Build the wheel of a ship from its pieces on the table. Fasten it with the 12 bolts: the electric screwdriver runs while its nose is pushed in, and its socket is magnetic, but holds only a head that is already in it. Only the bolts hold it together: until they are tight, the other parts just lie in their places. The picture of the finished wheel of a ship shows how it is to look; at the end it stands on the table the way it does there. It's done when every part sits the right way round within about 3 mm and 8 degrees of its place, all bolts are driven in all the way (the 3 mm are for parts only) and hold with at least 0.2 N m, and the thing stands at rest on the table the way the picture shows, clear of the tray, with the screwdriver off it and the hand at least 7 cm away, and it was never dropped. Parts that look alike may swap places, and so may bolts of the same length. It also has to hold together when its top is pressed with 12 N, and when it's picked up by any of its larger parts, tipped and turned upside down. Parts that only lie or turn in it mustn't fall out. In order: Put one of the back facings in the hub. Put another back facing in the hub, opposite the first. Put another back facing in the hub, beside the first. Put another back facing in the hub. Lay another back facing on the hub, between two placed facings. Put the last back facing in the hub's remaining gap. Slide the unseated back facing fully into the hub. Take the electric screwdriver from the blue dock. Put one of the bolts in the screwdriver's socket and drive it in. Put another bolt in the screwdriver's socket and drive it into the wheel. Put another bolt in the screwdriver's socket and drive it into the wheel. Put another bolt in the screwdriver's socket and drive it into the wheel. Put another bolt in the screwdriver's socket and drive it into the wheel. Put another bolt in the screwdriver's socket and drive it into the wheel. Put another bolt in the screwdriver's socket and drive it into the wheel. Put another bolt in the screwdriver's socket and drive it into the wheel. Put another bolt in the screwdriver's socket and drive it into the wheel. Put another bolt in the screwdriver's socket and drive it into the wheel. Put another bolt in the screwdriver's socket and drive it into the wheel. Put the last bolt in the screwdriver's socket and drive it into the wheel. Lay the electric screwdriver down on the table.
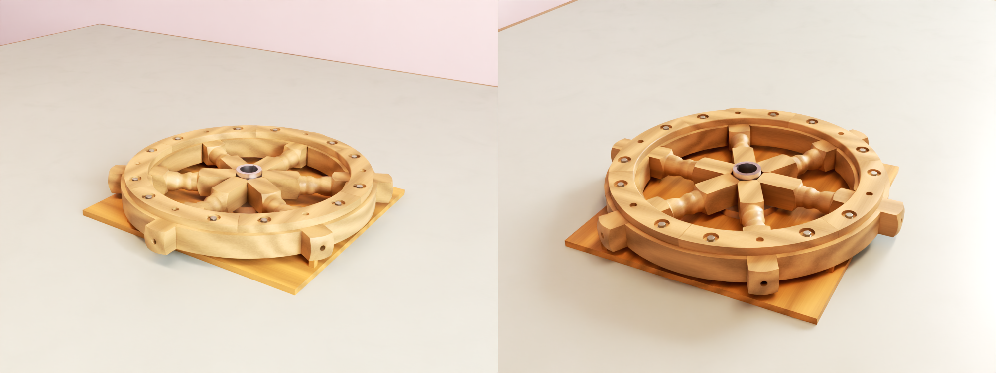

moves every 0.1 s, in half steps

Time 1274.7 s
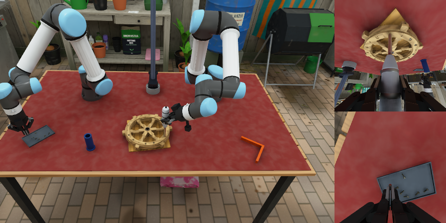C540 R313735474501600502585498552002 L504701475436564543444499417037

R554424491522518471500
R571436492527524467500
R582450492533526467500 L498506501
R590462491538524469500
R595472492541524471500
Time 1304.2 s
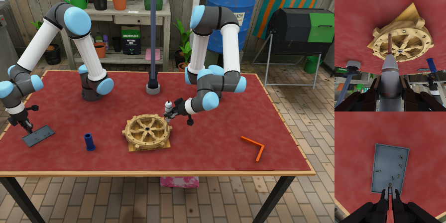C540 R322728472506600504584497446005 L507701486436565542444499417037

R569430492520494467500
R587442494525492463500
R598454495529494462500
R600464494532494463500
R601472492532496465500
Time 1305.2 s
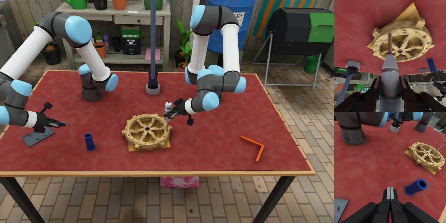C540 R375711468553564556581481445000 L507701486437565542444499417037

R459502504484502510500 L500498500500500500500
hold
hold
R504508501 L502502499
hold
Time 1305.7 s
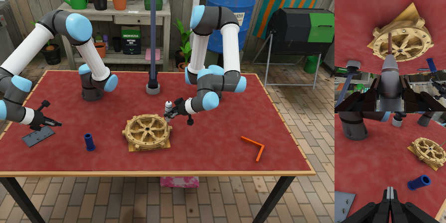C540 R367711469549573548582480446000 L507701486437565543444499417037

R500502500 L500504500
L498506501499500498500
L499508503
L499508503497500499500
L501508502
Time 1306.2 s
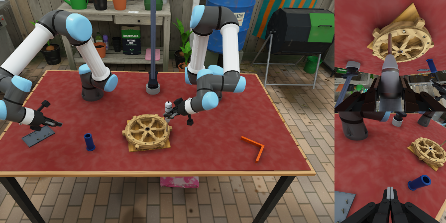C540 R367711468549573548582480446000 L507702486437565542444499417037

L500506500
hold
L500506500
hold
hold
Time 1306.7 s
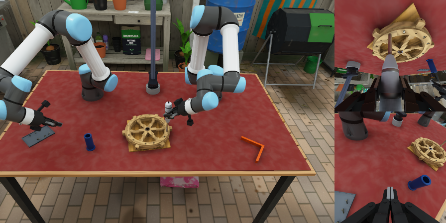C540 R367711468549573548582480446000 L507702486437565542444499417037

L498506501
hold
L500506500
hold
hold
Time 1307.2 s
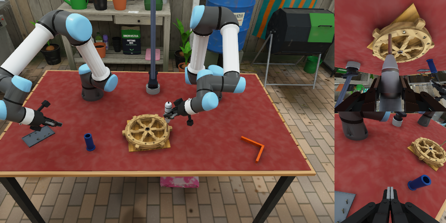C540 R367711468549573548582480446000 L507702486437565542444499417037

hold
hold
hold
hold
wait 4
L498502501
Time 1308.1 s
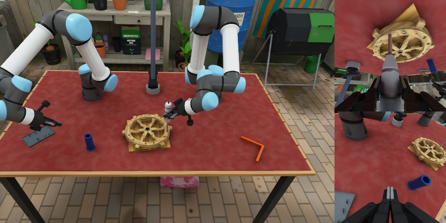C540 R367711468549573548582480446000 L507702486437565542444499417037

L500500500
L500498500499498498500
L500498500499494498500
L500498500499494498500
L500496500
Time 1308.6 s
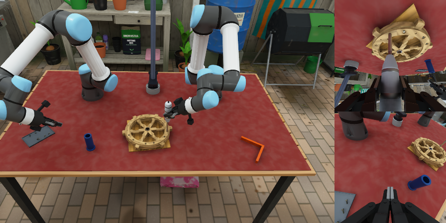C540 R367711468549573548582480446000 L507701486436565540447499415037

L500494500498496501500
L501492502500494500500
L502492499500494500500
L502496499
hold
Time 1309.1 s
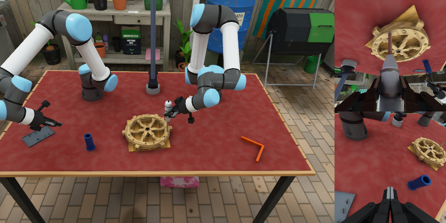C540 R367711468549573548582480446000 L507700486434566537450499414037

hold
L500498500
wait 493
R496500501500498500514
R484502502494496500510
R468504505487492500500
R450508507479486501500
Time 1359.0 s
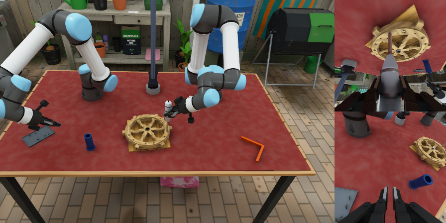C540 R363712469547575546584478450010 L507700486434566537450499414037

R433512509469480503500
R419514510463476505500
R407518512460472508500
R405524513460468512500
R407530514463466515500
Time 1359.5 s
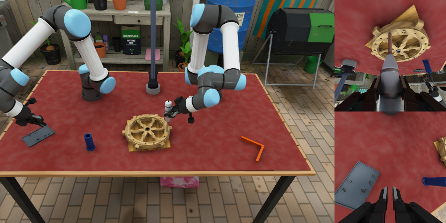C540 R341717472535589529593470480010 L507700486434566537450499414037

R409536513466466517500
R413540512467464520500
R422546509468464524500
R435552508471464527500
R453552506478468527500
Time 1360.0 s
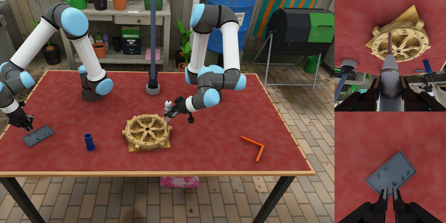C540 R319728475513599509597486519010 L507700486434566537450499414037

R472546504483472523500
R485538501489480517500
R496528499493490511500
R500516500496496508500
hold
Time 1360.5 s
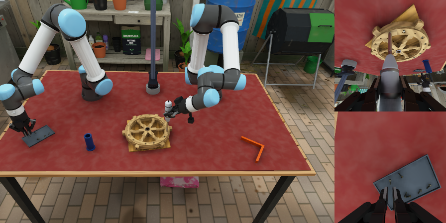C540 R315737475499600501594500535010 L507700486434566537450499414037

hold
hold
hold
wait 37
R500502500
R499512503
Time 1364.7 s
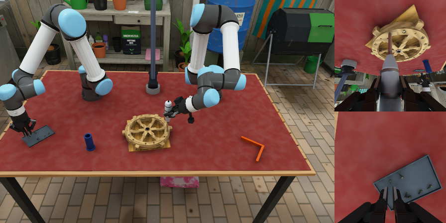C540 R315738475499600500594501535010 L507700486434566537450499414037

R499518504499500498500
R501518502
R500512500
R500510500
R498506501
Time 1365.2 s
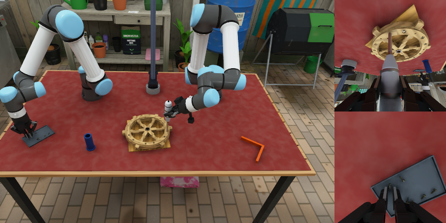C540 R315742475500600500594500535010 L507700486434566537450499414037

R500504500
hold
hold
R499500498500500500503
R499500498500500500503
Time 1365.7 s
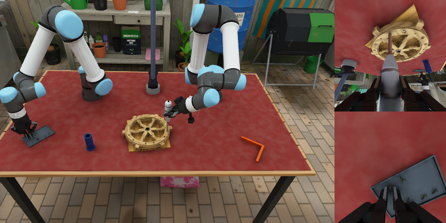C540 R314742475500600500594500535014 L507700486434566537450499414037

R500500500500500500503
R500500500500500500495
hold
hold
hold
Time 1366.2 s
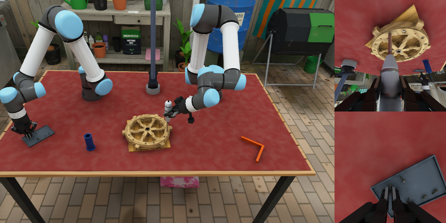C540 R314742475500600500594500535006 L507700486434566537450499414037

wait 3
R499500503
R498500505
R498500505501500502500
hold
hold
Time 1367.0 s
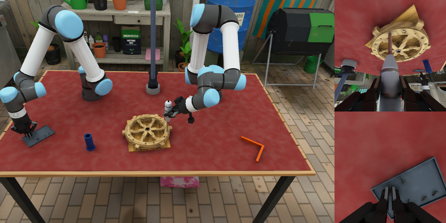C540 R314742476499600501594501535006 L507700486434566537450499414037

hold
hold
hold
hold
R500502500
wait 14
R500500500500500500495 L500494500
L500480500
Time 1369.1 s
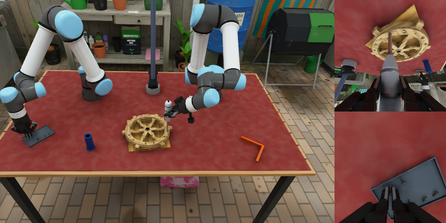C540 R314742476499600501594501535003 L507700486434566537450499414037

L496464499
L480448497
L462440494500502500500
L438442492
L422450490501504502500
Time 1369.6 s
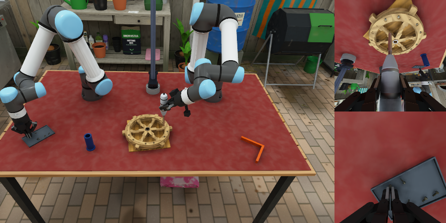C540 R314742476499600501594501535002 L499687485435566538449499414037

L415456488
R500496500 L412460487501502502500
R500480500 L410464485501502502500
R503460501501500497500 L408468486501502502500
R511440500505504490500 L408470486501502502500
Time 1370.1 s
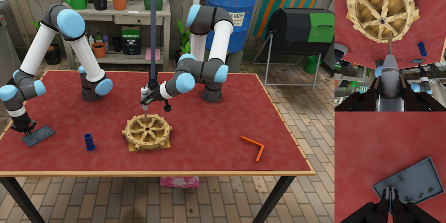C540 R314738476499600501594501535002 L474677482436566540446500416037

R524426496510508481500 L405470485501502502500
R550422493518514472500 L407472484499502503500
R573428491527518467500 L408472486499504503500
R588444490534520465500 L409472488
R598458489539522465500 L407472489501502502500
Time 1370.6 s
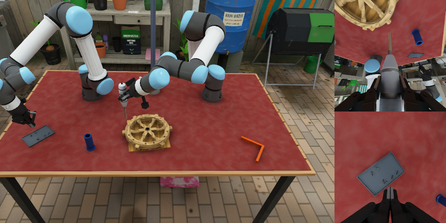C540 R329719474523596517595474519000 L449669478438566543443500418037

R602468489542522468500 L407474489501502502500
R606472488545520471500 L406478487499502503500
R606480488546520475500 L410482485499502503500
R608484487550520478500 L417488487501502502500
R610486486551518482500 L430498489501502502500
